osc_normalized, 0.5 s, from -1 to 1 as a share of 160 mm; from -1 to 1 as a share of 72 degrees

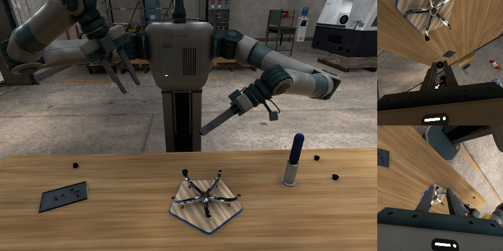R 483 -155 376, -15 35 -93, -47 80 37, 40. L 543 83 240, -1 -78 -62, 91 -26 32, 22. Camera 1173 22 586, -89 1 -46, 2 100 -1

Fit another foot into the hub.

[-0.149, -0.608, -0.326, -0.110, -0.053, 0.004, 0.38, 0.616, 0.017, -0.347, 0.332, -0.001, -0.006, 0.84]
